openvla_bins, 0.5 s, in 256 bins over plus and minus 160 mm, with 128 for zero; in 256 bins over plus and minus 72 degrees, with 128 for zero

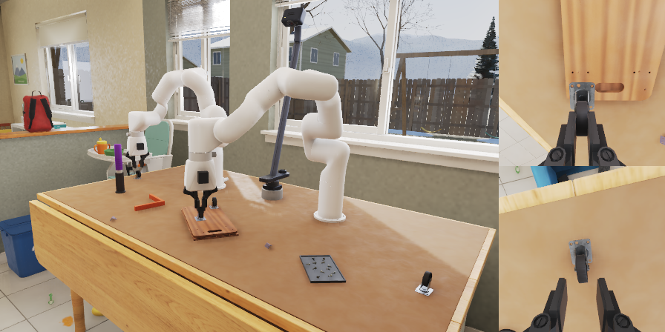R -613 -15 1936, -2 98 21, 78 -12 61, 32. L -163 124 1181, -2 98 21, 95 -5 31, 12. Camera 500, 2 -98 -21

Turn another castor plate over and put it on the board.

128 128 128 128 128 128 92 126 142 132 128 128 128 0
